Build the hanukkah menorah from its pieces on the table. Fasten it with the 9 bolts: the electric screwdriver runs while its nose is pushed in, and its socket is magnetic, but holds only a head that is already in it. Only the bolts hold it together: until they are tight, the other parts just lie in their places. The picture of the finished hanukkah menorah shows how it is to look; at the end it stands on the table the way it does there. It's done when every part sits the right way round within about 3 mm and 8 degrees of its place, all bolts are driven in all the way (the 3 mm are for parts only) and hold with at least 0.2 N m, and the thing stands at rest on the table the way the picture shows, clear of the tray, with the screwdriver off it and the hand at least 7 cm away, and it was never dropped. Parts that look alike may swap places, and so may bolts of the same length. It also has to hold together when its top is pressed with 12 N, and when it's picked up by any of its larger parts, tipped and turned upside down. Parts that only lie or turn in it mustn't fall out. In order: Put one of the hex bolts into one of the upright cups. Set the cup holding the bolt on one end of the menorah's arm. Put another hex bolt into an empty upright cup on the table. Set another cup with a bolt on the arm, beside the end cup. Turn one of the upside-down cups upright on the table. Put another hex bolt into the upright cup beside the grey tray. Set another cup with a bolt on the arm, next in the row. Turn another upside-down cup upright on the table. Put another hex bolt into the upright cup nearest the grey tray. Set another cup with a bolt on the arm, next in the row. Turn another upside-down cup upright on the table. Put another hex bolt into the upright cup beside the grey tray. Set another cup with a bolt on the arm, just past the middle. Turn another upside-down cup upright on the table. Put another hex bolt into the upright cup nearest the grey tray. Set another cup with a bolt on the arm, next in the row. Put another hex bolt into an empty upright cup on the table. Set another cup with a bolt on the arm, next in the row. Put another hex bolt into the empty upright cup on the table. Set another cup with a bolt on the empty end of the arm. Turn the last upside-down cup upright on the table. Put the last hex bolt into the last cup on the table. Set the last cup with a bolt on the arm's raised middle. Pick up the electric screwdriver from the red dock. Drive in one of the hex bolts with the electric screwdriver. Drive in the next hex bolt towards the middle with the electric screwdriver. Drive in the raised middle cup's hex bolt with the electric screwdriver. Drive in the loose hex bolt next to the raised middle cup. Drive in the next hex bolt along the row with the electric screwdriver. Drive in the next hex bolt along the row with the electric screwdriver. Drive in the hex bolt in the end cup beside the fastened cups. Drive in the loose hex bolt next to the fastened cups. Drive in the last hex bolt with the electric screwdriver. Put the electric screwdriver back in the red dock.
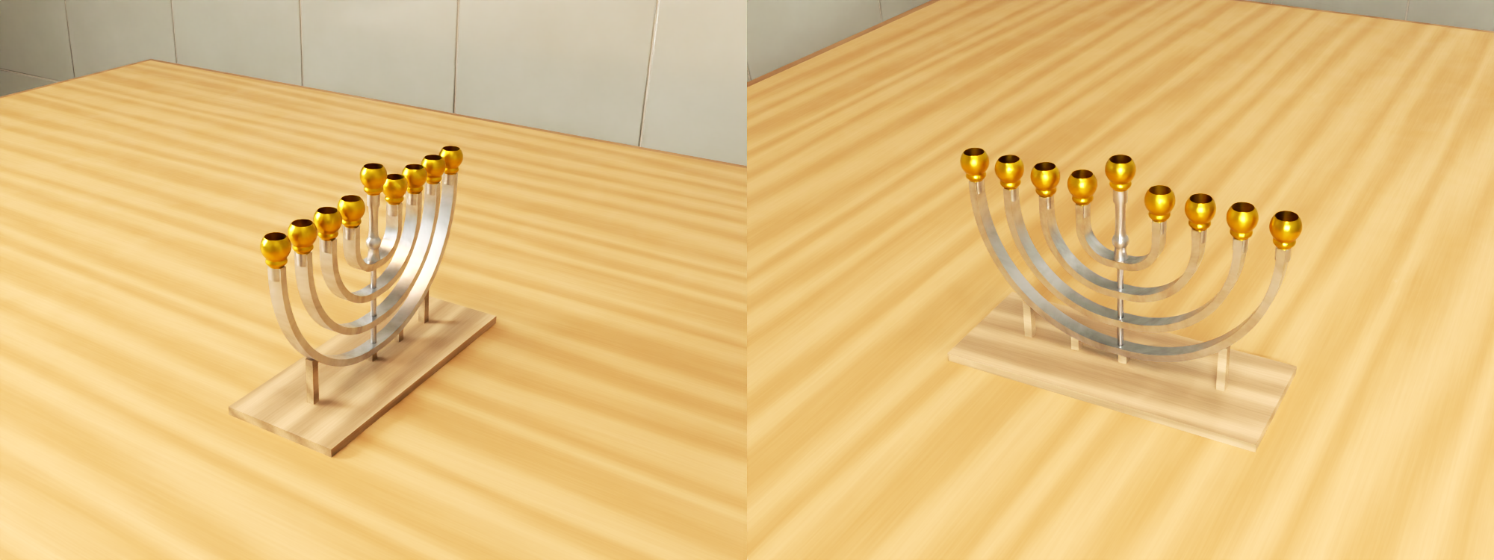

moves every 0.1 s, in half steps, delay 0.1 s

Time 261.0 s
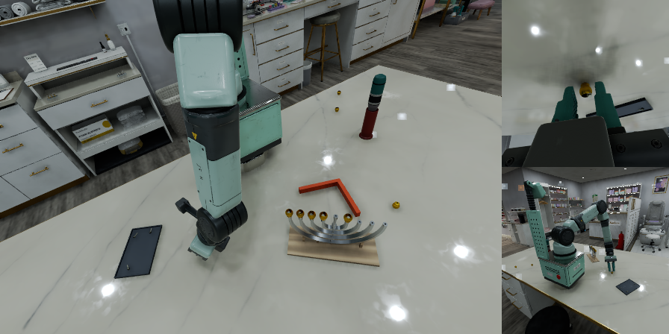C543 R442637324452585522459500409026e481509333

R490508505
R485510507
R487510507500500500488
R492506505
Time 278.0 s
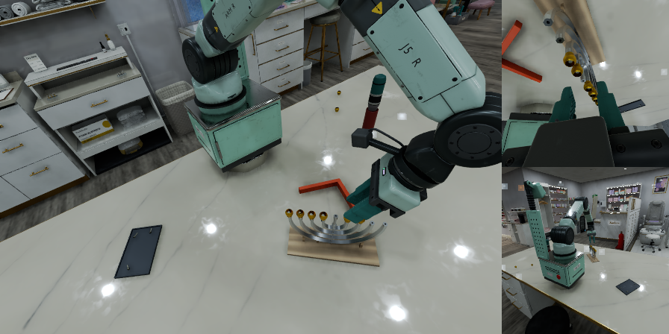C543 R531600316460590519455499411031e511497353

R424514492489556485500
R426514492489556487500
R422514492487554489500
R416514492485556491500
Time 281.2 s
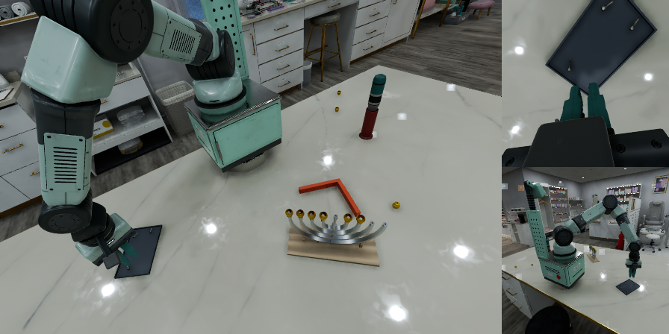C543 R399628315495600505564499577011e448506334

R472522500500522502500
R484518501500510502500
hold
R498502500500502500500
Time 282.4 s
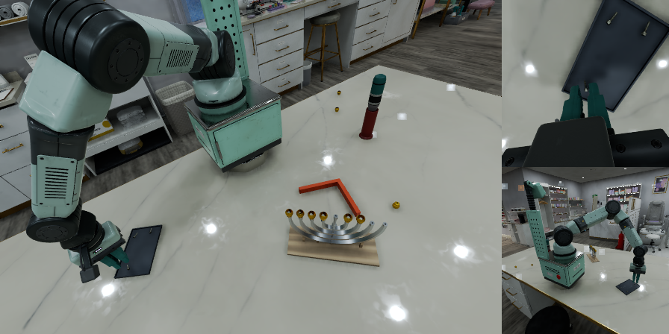C543 R392633315495600507578499563011e445513331

R502504500517500515500
R502506500525500520500
R500506500528500522500
R498506500530500524500
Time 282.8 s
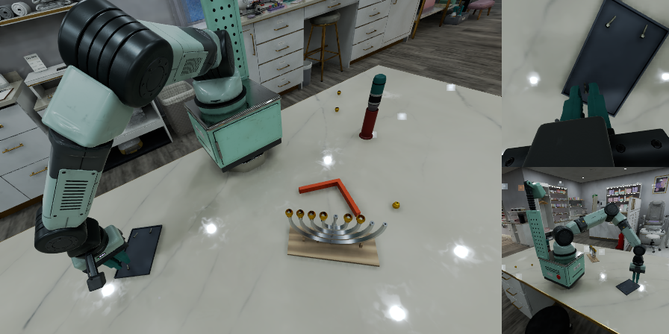C543 R392633315486597518578500563011e454519327

R498506500530500526500
R500506500530500526500
R500506500530500524500
R500508500532500524500
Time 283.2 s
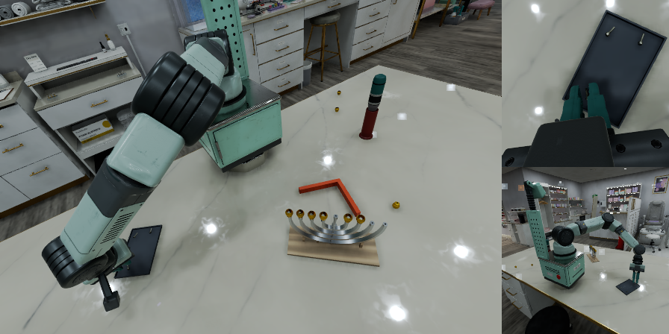C543 R391635315469587538578500563011e468536324

R500508500530500524500
R502510498526502522500
R502512498519502515500
R500514500513500509500
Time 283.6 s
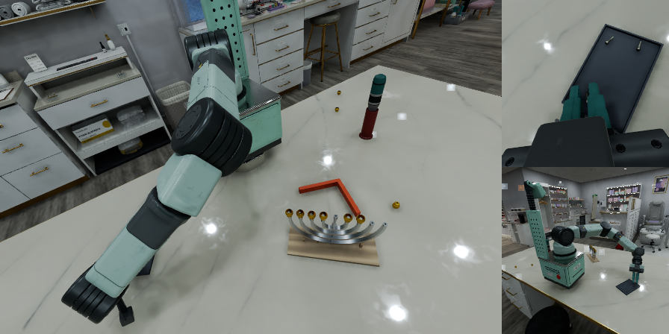C543 R392636315456570556578500562011e474553324

R498510500508500505500
R500506500502500502500
R500502500500500500495
hold
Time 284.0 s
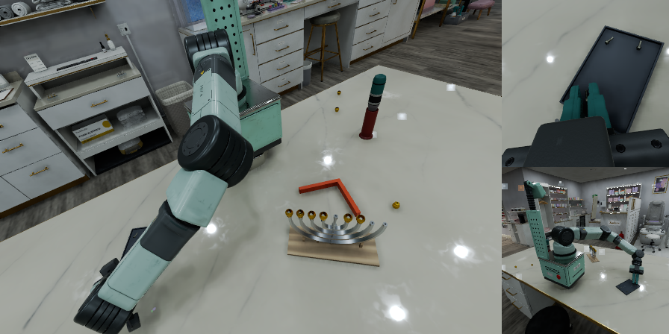C543 R392638315453564560578500562011e474559324

R500500500500500500500
hold
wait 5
Re490484497
hold
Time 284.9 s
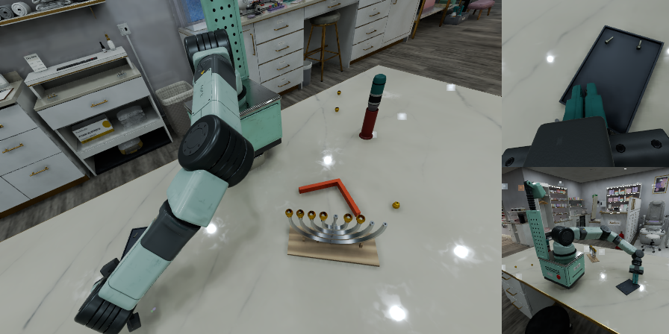C543 R392638315453564560578500562006e474559324

hold
R500502500
hold
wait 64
R502494500
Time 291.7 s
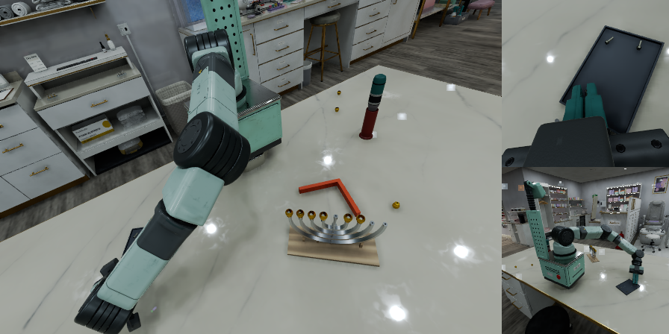C543 R392638315453564560578500562006e472557324

R504480502498498500500
R522466506496494498500
R551460514490490493500
R579466518487486489500
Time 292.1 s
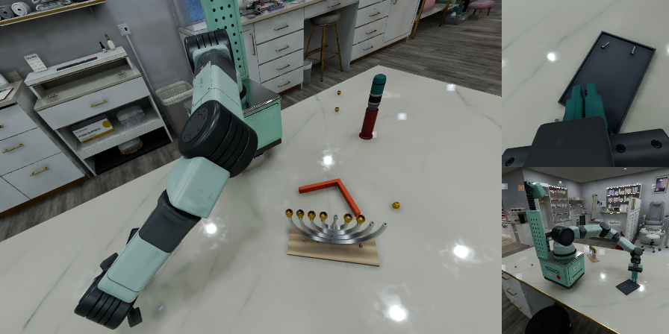C543 R395633316452566557576500565006e476552324

R597474521485482485500
R607480524485478483500
R604484526485478483500
R606486526487478483500
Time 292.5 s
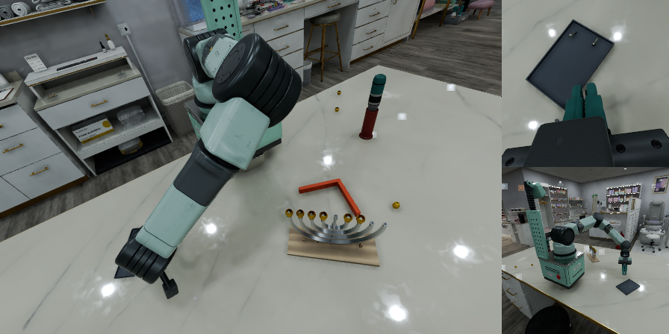C543 R415628320453577542566500575006e494534329

R606486526487478483500
R604486526487480483500
R606484526487480481500
R604484526489478481500
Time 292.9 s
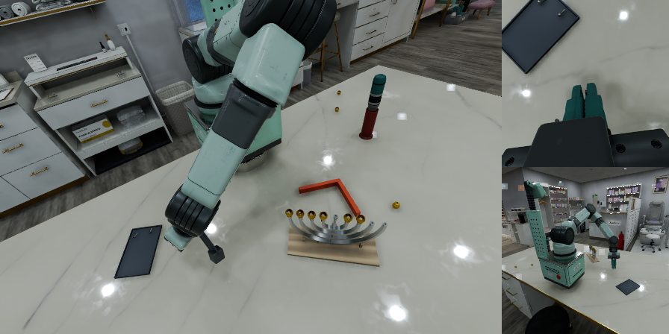C543 R438625326457586527554500584006e507516340

R606486528491476481500
R606486530491476481500
R606486532494476479500
R604486532494476479500
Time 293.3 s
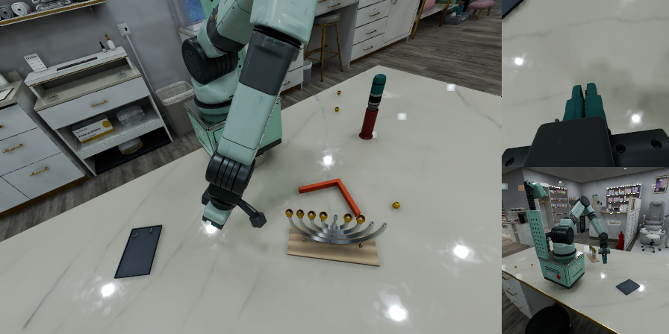C543 R460622332466593514538500592006e512500352

R604488530493476481500
R602490532495474482500
R602490534497472482500
R599492538499472484500
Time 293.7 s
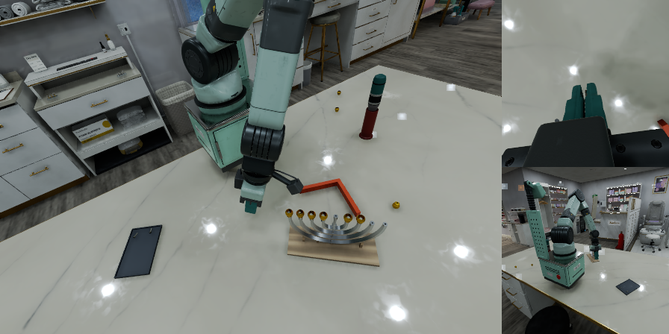C543 R482620339478597504520500598006e513489363

R599492543499470484500
R595492547499470484500
R594494553499470484500
R590496561501470484500
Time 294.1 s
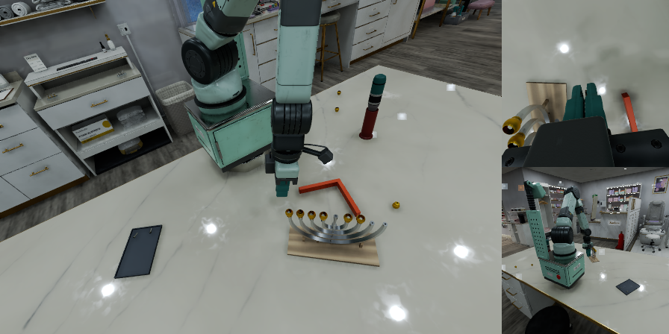C543 R503618348488599499498500600006e514482372

R587496571503468484500
R579498574503468484500
R573500576503468484500
R566502579505468486500
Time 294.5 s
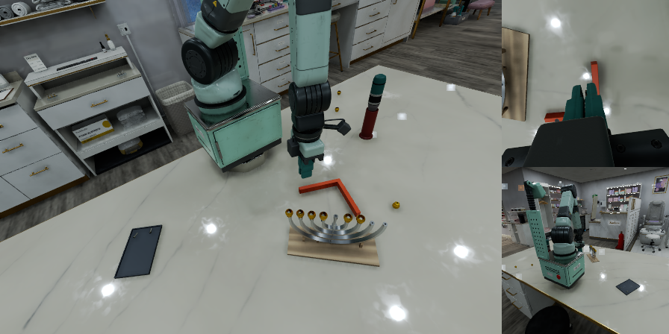C543 R521618363500600499474501597006e513479378

R562504585507470486500
R557506591507470486500
R555506594507470486500
R553506594507472486500
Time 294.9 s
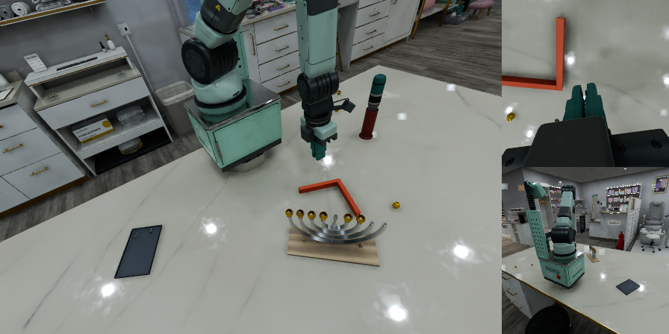C543 R534618381509600504453500588006e514479378

R551506596509474487500
R549508596511474487500
R549510594511476487500
R549512600511476489500e540534507
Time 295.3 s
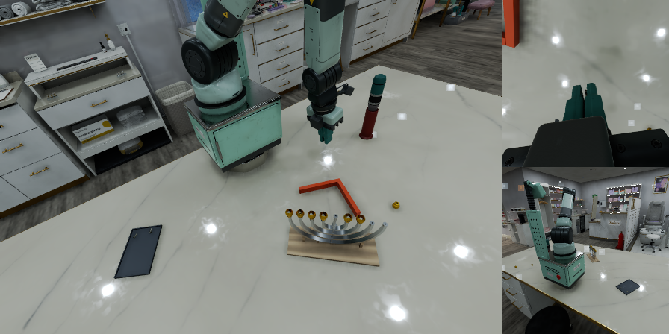C543 R544620401516598513437500578006e518483377

R547512602511476489500
R543512597511476489500
R541516601511476489500
R541516599511478491500
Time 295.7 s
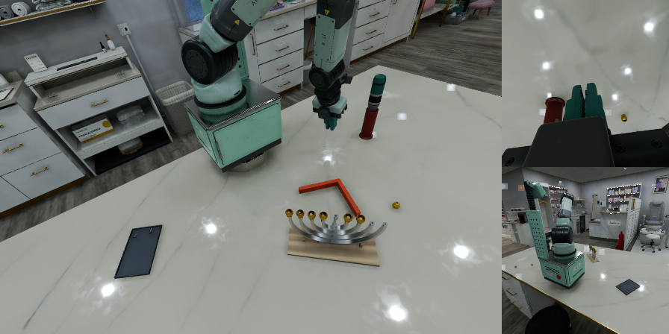C543 R554623423521595523424500565006e527491379

R539514599513478491500
R539512599513478491500
R537512599513480491500
R537512601513480493500
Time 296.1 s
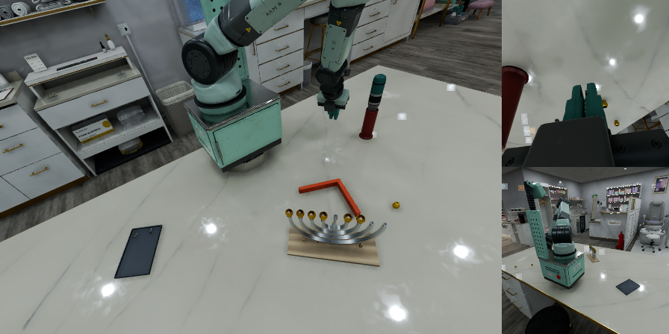C543 R562626444522591534415501552006e536500384

R539514599513480493500
R535516591513482493500
R529516572510484495500
R522518552508488497500
